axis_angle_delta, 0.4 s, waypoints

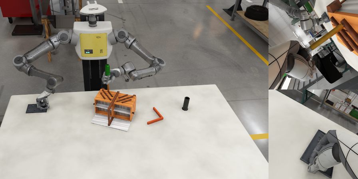R 533 -387 6, 20 10 -97, 7 -99 -9, 0, tips 19 44 122, 20 57 123, 7 47 74, -11 44 66. L 619 58 275, 89 -44 -7, 45 89 5, 0, tips 22 -64 115, 22 -41 73, 6 -39 73, -10 -36 67. Base. Camera 2077 -5 1333, -78 15 -60, 15 99 5

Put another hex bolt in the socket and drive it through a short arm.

right position: 0.0 0.0 -0.2; rotation: -0.06 0.98 -0.20 0.2; thumb: 0.0 0.2 -0.1; index: 0.0 -0.1 0.0; middle: 0.0 0.0 0.0; ring: 0.0 0.0 -0.1
left position: 0.0 0.0 -0.2; rotation: -0.67 -0.71 0.21 0.5; thumb: 0.2 -0.7 -0.6; index: 0.1 -0.8 -1.3; middle: 0.0 -0.9 -1.1; ring: -0.1 -1.1 -0.8
base: 0.0 0.0 0.0
